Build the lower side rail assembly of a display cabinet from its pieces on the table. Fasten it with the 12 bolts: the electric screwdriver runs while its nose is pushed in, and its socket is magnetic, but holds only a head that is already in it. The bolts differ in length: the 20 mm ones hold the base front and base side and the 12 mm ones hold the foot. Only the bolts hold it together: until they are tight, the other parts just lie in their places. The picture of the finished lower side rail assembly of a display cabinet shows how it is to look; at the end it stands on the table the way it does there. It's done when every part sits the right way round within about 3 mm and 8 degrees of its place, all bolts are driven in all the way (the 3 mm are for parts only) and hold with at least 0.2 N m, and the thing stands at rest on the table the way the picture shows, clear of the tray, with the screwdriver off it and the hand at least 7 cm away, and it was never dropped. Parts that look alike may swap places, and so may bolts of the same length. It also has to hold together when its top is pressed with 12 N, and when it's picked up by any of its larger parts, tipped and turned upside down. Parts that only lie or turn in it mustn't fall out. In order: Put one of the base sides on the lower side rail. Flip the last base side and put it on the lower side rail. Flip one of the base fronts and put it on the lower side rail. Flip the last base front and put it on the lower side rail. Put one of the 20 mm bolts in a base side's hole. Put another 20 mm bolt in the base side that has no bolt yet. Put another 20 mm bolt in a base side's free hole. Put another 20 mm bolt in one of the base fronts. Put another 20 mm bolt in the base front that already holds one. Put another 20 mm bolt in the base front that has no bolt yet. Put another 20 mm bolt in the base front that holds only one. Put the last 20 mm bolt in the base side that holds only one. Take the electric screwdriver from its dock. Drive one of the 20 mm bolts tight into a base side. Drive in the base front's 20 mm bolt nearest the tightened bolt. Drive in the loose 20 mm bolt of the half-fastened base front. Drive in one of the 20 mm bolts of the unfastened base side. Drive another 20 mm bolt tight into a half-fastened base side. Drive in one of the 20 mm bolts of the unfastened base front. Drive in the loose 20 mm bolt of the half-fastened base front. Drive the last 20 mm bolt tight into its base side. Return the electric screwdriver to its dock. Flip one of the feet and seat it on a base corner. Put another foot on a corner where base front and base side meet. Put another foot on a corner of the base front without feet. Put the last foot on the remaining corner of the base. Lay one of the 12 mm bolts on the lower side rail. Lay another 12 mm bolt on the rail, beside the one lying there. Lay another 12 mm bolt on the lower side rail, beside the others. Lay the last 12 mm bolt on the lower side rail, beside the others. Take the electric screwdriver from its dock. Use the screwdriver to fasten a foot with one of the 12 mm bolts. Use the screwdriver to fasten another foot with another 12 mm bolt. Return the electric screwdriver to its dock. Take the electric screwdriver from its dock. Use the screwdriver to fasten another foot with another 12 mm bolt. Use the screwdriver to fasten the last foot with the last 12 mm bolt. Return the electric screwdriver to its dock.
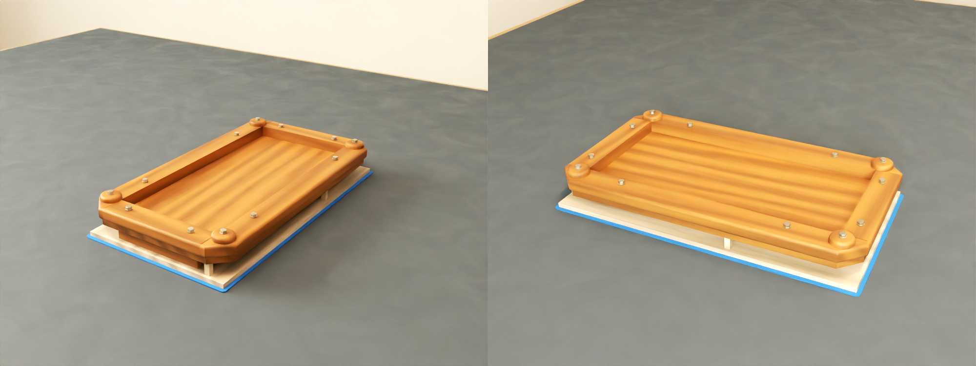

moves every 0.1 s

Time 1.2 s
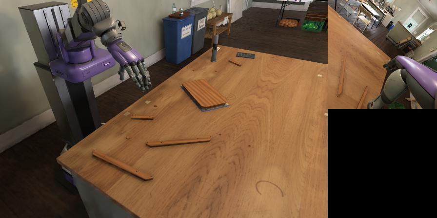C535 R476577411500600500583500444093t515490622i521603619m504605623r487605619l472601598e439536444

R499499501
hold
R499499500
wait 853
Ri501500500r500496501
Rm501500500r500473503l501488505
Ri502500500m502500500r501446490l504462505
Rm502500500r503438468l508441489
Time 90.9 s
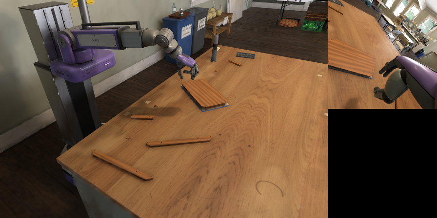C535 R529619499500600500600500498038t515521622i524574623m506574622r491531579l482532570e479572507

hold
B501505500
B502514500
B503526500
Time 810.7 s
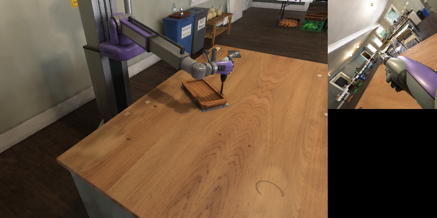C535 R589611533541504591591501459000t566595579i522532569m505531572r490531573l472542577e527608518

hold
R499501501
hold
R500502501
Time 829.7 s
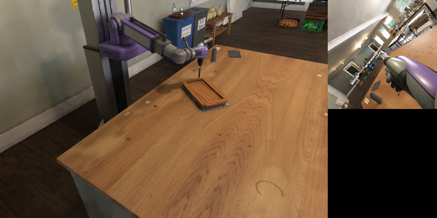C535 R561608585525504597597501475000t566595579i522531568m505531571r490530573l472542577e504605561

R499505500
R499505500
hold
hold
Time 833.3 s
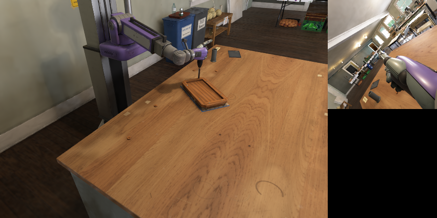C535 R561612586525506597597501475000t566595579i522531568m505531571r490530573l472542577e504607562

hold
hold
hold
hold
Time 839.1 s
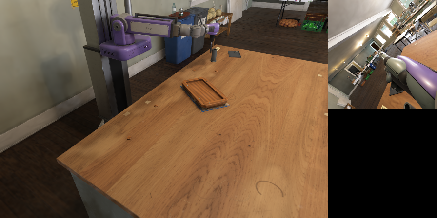C535 R591592651524504597597501476000t565595579i522531568m505531571r490530573l472542577e526592613

R521498547
R521499547
R521499546499500500500
R519499544
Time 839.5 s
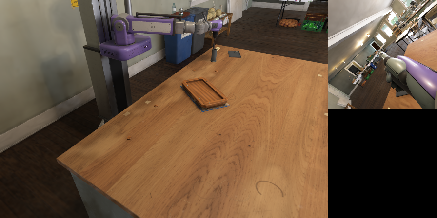C535 R600591670524504597597501476000t565595579i522531568m505531571r490530573l472542577e534591628

R516500540
R511504528
R506506515
R502505506
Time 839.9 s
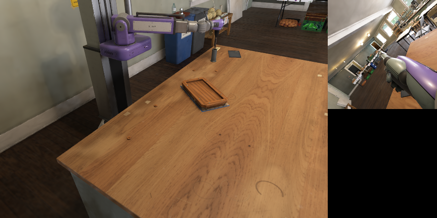C535 R604593680524504597597501476000t565596579i522531568m505531571r490530573l472542577e540593638

hold
hold
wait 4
R499500499
R499505499499500500500
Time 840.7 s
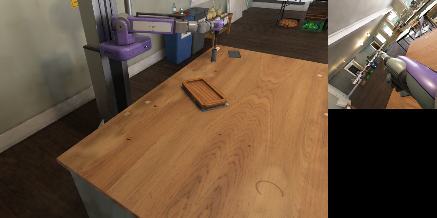C535 R604594681524504597597501476000t565596579i522531568m505531571r490530573l472542577e540593638

R498512499498500500500
R498518500
R499523500
R499527500499501500500
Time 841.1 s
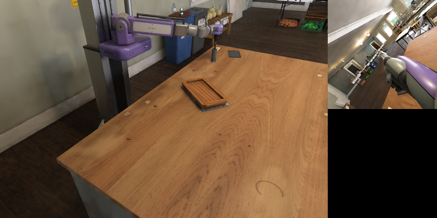C535 R604603681524505597597501476000t565596579i522531568m505531571r490530573l472542577e540599638

R499528499
R499525499499500500500
R499521499
R498515500
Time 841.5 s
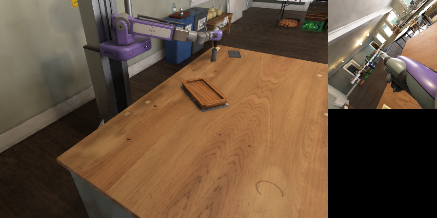C535 R604613680525505597597500475000t565596579i522531568m505531571r490530573l472542577e540608638

R498510500
R499505500
hold
hold
hold
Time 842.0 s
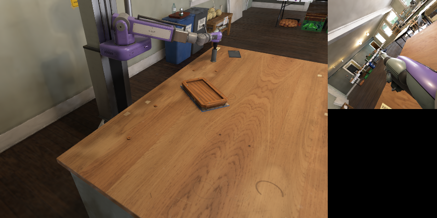C535 R604616681525505597597500475000t565596579i522531568m505531571r490530573l472542577e540611638

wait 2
R499500500
R499502500
R499503499
R499503499
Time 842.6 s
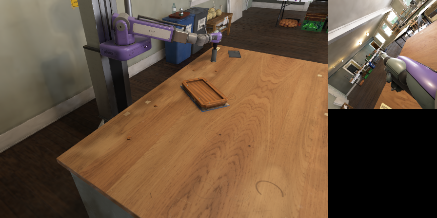C535 R604617681525505597597500475000t565596579i522531568m505531571r490530573l472542577e540612638

R499504499
R498504500
R498504500
R499504500
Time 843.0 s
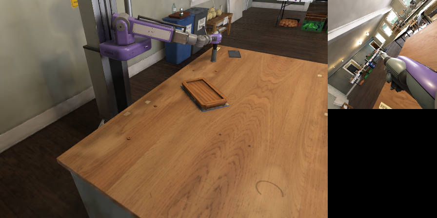C535 R604619681525505597597500475000t565596579i522531568m505531571r490530573l472542577e540614638

R499505500
R499505500
R499498500
hold
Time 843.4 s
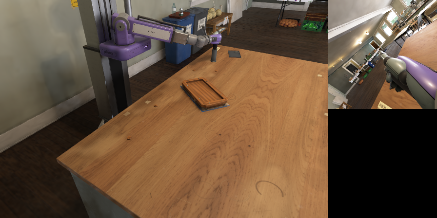C535 R604620681525507597597500475000t566595579i522531568m505531571r490530573l472542577e540614639

hold
hold
hold
hold
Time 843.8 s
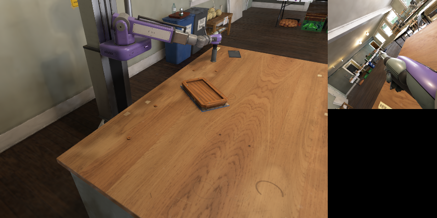C535 R604620681525506597597500475000t566595579i522531568m505531571r490530573l472542577e540614638

R499499499501500500500m500500493
Ri500502504m500503504r500503504l500502503
R499498500i500519529m500521531r499520526l499512512
Ri501549540m500546542r498544536l497524517
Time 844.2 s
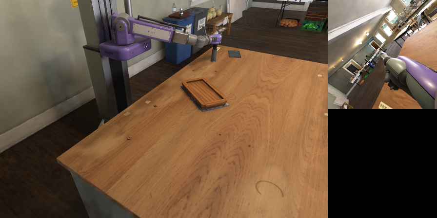C535 R604619680525505597597501475000t565596579i521535577m505535581r489535581l472546581e540614638

Ri502549533m500557535r497547530l496525514
Rm500538515r498537513l497518507
Ri500515503m500518504l498510502
Ri501508500m500508500r499508500l499508501
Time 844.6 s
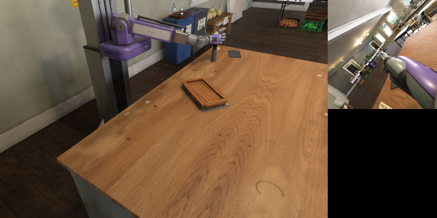C535 R604619681525505597597501475000t564596579i523584610m505588616r487585611l468572595e540614638

Rm500506500
hold
Ri500501500r500501500
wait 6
R498499495
